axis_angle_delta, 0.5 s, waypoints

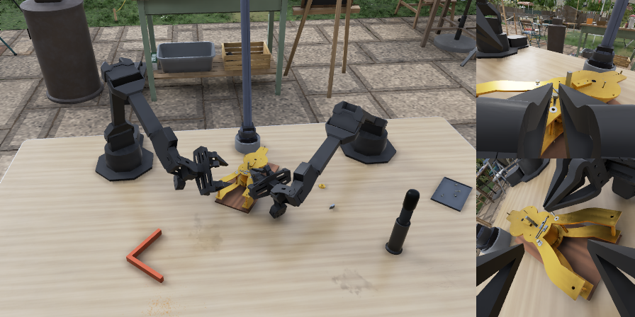R 304 -110 114, -37 75 -55, 89 11 -44, 66. L 282 -20 99, -87 -46 -20, -47 88 2, 6. Camera 1282 -183 918, -79 9 -60, 11 99 0

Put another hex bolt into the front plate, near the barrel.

left position: 0.0 -0.1 -0.9; rotation: -0.79 -0.61 -0.04 0.1; gripper: 0.0
